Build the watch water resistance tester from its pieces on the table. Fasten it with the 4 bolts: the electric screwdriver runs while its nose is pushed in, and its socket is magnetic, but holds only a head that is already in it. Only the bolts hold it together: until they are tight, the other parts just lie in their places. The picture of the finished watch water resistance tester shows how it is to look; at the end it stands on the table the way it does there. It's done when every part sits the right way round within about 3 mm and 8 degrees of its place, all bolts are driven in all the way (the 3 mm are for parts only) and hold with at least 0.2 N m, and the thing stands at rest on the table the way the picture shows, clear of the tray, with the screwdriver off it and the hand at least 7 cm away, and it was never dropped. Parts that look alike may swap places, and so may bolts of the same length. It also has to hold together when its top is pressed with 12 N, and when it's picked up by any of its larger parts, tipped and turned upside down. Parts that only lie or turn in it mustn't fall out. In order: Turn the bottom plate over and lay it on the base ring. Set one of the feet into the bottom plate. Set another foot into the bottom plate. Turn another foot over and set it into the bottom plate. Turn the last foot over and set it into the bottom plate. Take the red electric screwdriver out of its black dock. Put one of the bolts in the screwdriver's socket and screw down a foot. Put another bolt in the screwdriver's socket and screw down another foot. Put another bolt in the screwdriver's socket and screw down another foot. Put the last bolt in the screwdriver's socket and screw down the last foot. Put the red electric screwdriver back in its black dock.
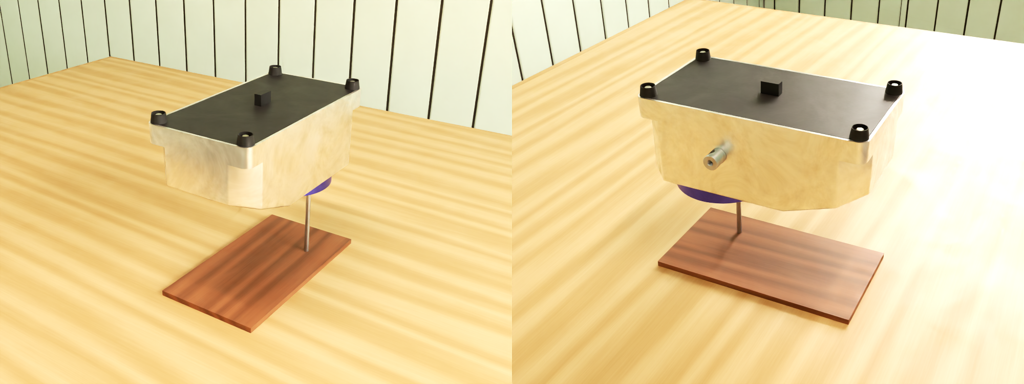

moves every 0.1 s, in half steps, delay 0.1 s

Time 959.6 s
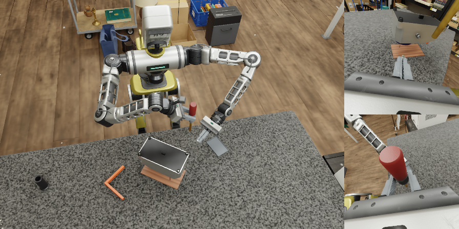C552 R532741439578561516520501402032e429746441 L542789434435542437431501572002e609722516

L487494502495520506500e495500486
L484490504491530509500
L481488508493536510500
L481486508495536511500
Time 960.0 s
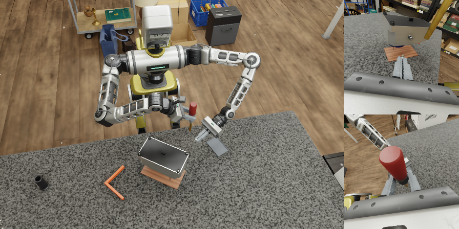C552 R532741439578561516520501402032e429747441 L538787435421535449446501584002e608721511

L481490508495536511500
L483488507494536512500
L483486507495536513500
L483486510497536512500
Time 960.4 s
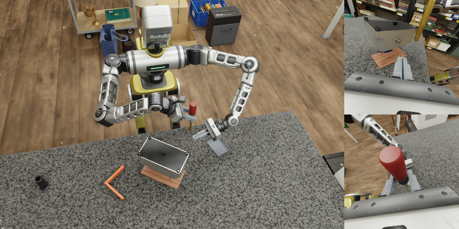C552 R532741439578561516520501402032e429747441 L535784436408526471471500596002e603721502

L481484508497536512500
L481482508497534512500
L480480507500526510500
L482480506500518507500
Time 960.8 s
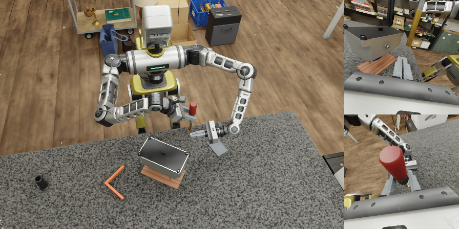C552 R532741439578561516520501402032e429747441 L531781438402518494494500600002e598723493

L490488503
L496496501
L500500500500500500500
hold
hold
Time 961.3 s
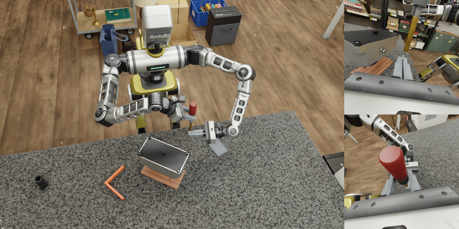C552 R532741439578561516520501402032e429747441 L529779438401516498498500600002e597723492

hold
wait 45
R497504500
R495514496
R494520495
